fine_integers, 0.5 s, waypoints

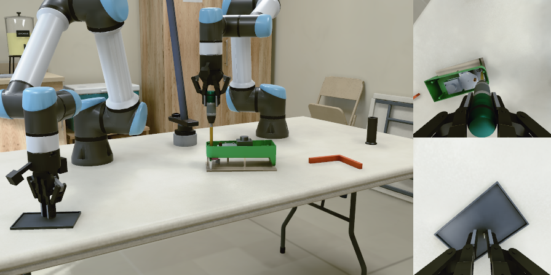R 557 -687 34, 0 0 -100, -92 -39 0, 16. L 362 -92 240, 0 1 -100, -71 -71 0, 33. Camera 1699 -909 452, -84 50 -21, 51 86 0
55703,-68716,3429,26123,-17402,-44,1621,36211,-9196,24041,-28987,11986,60,3258

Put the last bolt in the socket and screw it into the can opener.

55417,-68063,4704,26136,-17396,-33,1000,36206,-9196,24124,-28986,11989,59,2340
